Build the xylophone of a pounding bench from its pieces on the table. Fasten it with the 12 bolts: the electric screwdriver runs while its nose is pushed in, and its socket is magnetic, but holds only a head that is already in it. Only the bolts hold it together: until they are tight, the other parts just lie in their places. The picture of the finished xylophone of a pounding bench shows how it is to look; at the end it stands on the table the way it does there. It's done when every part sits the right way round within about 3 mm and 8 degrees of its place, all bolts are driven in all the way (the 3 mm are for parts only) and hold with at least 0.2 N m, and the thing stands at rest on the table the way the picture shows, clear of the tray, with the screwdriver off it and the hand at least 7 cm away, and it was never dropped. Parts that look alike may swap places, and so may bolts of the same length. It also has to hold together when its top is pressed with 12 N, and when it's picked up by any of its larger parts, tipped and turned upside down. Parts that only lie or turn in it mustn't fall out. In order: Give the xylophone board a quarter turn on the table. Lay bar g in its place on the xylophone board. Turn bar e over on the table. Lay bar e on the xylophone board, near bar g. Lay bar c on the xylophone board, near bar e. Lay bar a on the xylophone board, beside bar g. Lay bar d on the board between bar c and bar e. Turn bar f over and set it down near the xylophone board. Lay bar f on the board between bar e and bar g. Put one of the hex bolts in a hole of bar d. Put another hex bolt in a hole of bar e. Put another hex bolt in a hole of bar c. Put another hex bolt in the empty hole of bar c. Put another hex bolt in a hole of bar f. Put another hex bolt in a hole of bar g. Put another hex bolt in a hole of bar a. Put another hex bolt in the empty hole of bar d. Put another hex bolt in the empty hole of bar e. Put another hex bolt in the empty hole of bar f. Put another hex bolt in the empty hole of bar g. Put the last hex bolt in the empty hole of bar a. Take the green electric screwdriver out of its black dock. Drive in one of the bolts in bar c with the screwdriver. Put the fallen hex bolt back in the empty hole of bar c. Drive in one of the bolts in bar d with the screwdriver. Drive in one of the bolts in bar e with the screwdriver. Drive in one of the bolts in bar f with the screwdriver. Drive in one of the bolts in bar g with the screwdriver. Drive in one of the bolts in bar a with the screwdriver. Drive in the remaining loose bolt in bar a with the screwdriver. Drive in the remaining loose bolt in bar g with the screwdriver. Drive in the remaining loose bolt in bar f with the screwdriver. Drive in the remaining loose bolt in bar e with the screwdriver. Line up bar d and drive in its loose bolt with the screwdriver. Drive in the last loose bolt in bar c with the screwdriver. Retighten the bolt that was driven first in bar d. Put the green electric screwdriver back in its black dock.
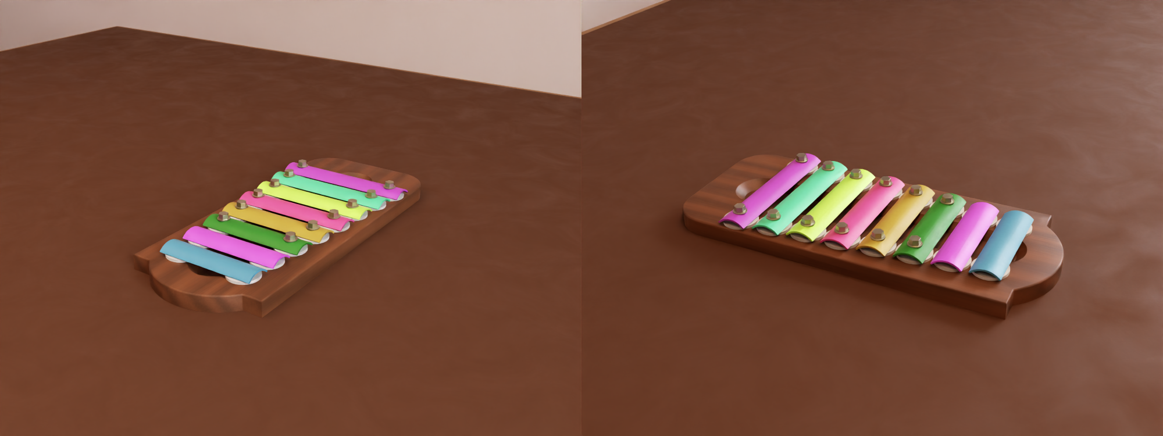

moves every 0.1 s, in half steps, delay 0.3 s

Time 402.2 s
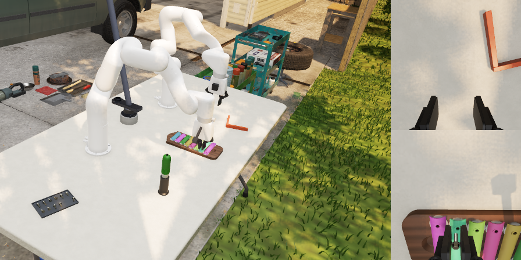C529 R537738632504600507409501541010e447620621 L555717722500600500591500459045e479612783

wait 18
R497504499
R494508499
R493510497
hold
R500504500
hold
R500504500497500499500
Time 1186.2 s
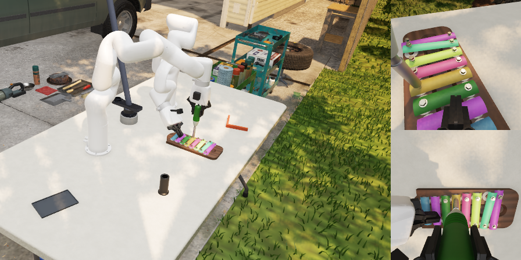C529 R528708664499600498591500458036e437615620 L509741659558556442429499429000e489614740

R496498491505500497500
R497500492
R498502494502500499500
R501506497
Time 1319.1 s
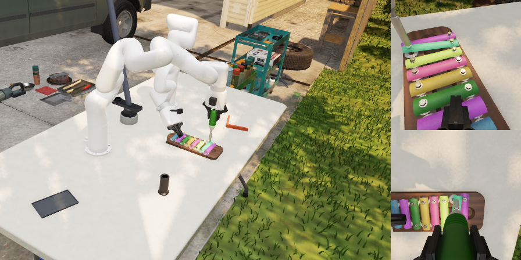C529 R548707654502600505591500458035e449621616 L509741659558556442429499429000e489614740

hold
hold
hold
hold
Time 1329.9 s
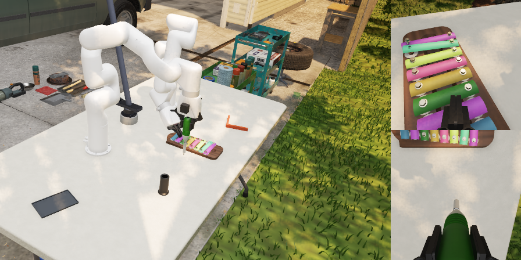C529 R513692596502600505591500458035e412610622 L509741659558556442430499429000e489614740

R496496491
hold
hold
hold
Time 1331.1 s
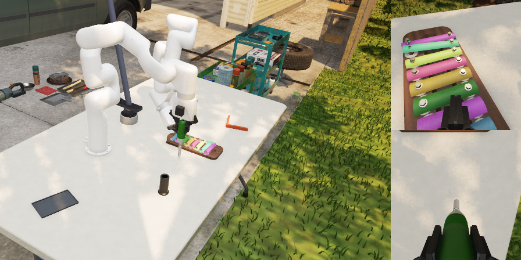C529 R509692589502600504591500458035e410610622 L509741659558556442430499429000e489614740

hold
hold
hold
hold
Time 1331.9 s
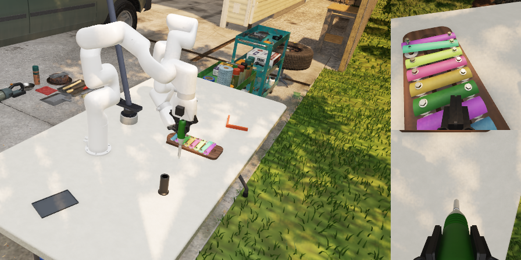C529 R509692589502600504591500458035e410610622 L509741659558556442430499429000e489614740

hold
hold
hold
hold
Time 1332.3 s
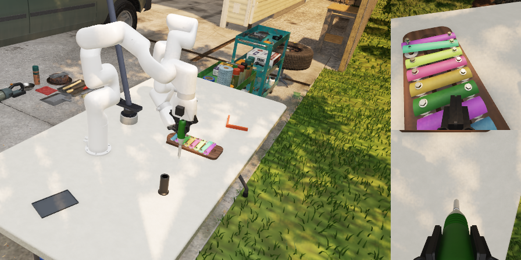C529 R509692589502600504591500458035e410610622 L509741659558556442430499429000e489614740

hold
hold
hold
hold
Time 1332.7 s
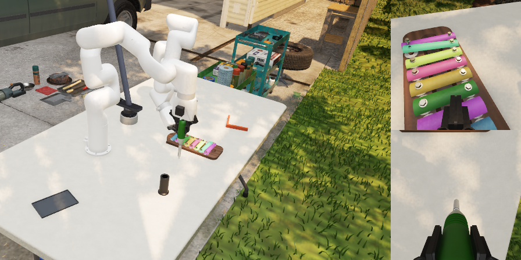C529 R509692589502600504591500458035e410610622 L509741659558556442430499429000e489614740

hold
hold
hold
hold
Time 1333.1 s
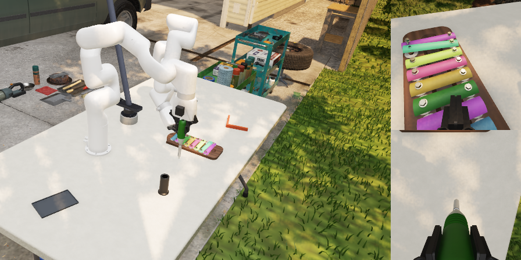C529 R509692589502600504591500458035e410610622 L509741659558556442430499429000e489614740

hold
hold
hold
hold
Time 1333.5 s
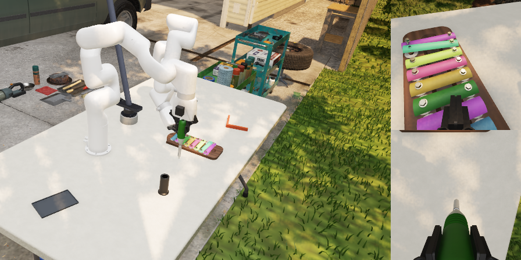C529 R509692589502600504591500458035e410610622 L509741659558556442430499429000e489614740

hold
hold
hold
hold
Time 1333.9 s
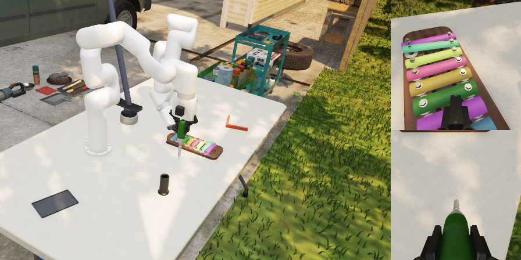C529 R509692589502600504591500458035e410610622 L509741659558556442430499429000e489614740

hold
hold
hold
hold
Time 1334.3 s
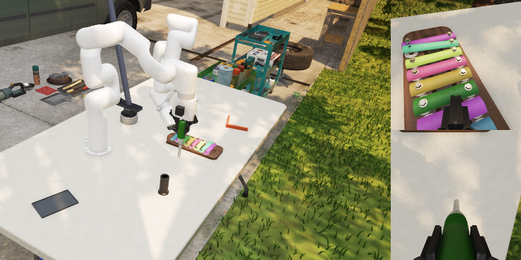C529 R509692589502600504591500458035e410610622 L509741659558556442430499429000e489614740

hold
hold
hold
hold
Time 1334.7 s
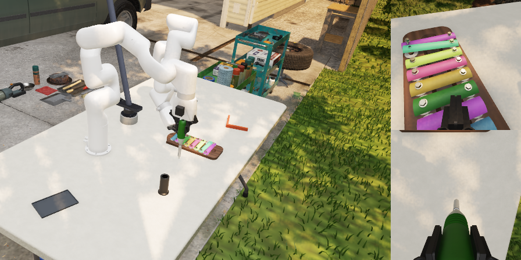C529 R509692589502600504591500458035e410610622 L509741659558556442430499429000e489614740

hold
hold
hold
hold
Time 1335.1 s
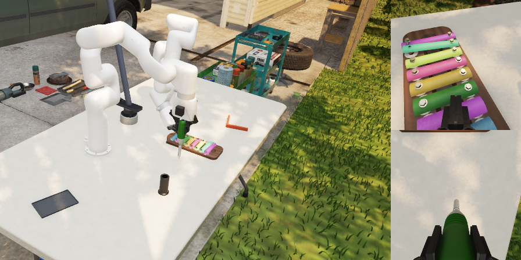C529 R509692589502600504591500458035e410610622 L509741659558556442430499429000e489614740

hold
hold
hold
hold
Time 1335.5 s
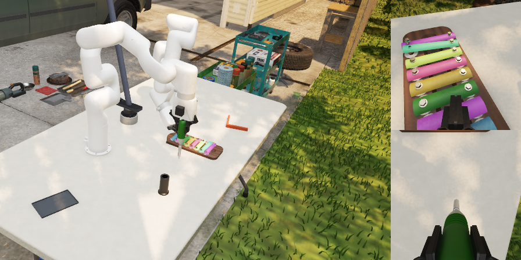C529 R509692589502600504591500458035e410610622 L509741659558556442430499429000e489614740

hold
hold
hold
hold
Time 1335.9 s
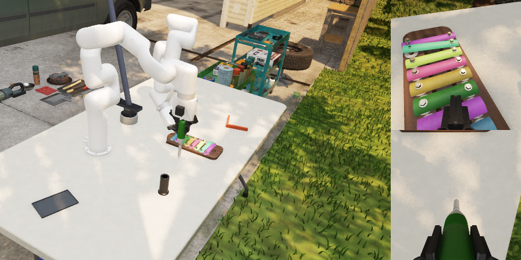C529 R509692589502600504591500458035e410610622 L509741659558556442430499429000e489614740

hold
hold
hold
hold
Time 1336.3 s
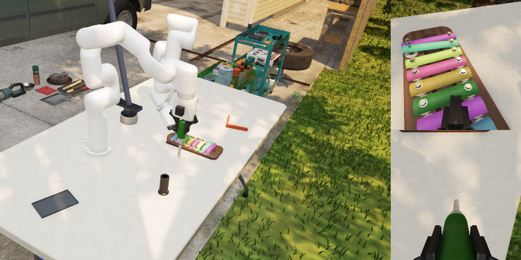C529 R509692589502600504591500458035e410610622 L509741659558556442430499429000e489614740

hold
hold
hold
hold
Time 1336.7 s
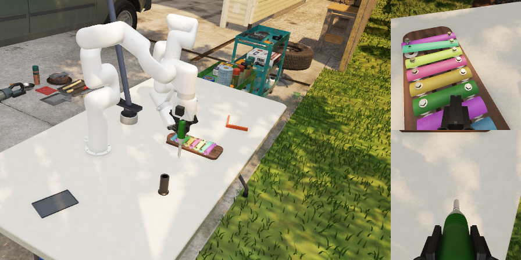C529 R509692589502600504591500458035e410610622 L509741659558556442430499429000e489614740

hold
hold
hold
hold
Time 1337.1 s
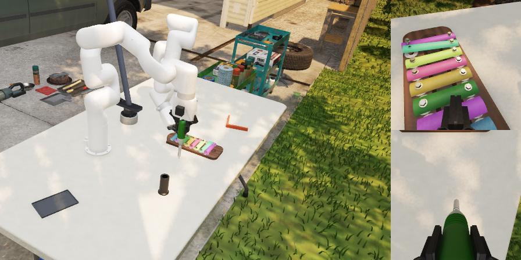C529 R509692589502600504591500458035e410610622 L509741659558556442430499429000e489614740

hold
hold
hold
hold
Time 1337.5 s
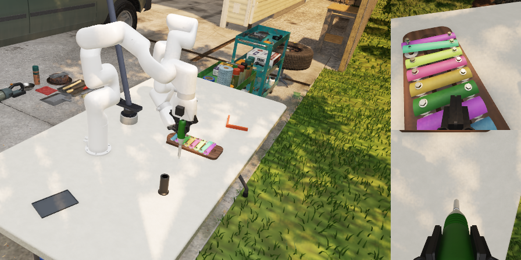C529 R509692589502600504591500458035e410610622 L509741659558556442430499429000e489614740

hold
hold
hold
hold
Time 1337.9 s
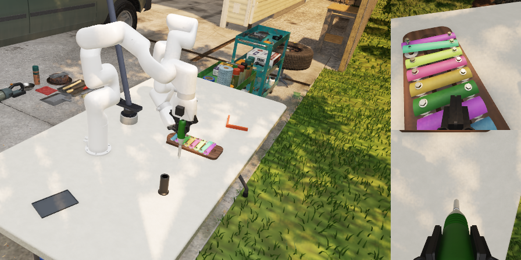C529 R509692589502600504591500458035e410610622 L509741659558556442430499429000e489614740

hold
hold
hold
hold
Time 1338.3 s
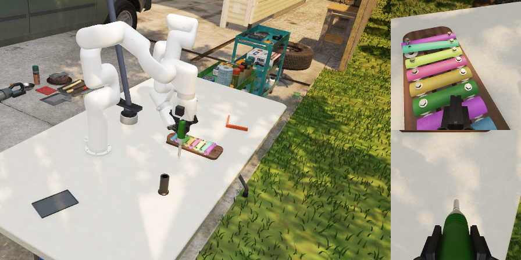C529 R509692589502600504591500458035e410610622 L509741659558556442430499429000e489614740

hold
hold
hold
hold
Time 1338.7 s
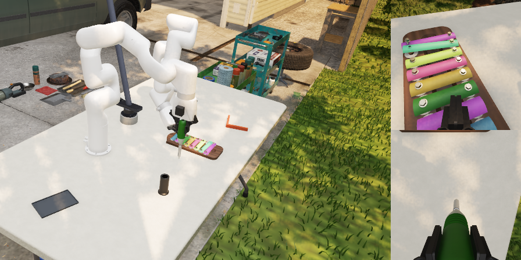C529 R509692589502600504591500458035e410610622 L509741659558556442430499429000e489614740

hold
hold
hold
hold
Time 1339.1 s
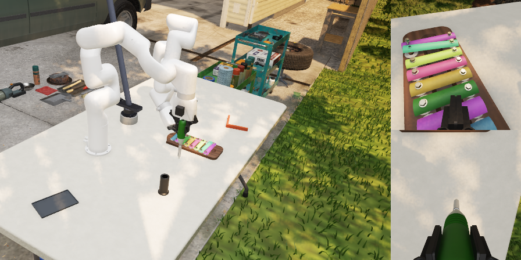C529 R509692589502600504591500458035e410610622 L509741659558556442430499429000e489614740

hold
hold
hold
hold
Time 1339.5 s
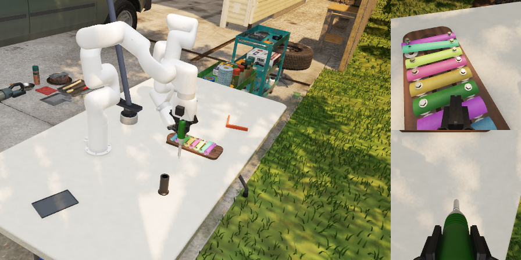C529 R509692589502600504591500458035e410610622 L509741659558556442430499429000e489614740

hold
hold
hold
hold
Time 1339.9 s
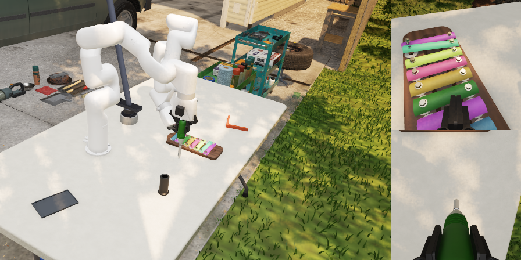C529 R509692589502600504591500458035e410610622 L509741659558556442430499429000e489614740

hold
hold
hold
hold
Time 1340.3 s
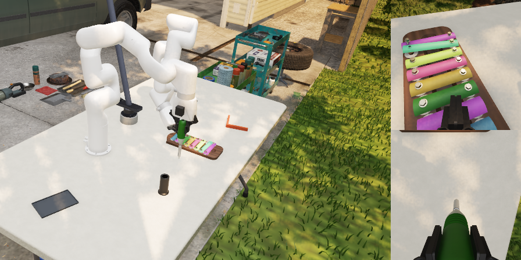C529 R509692589502600504591500458035e410610622 L509741659558556442430499429000e489614740

hold
hold
hold
hold
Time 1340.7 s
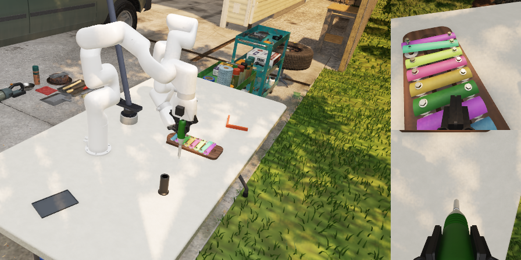C529 R509692589502600504591500458035e410610622 L509741659558556442430499429000e489614740

hold
hold
hold
hold
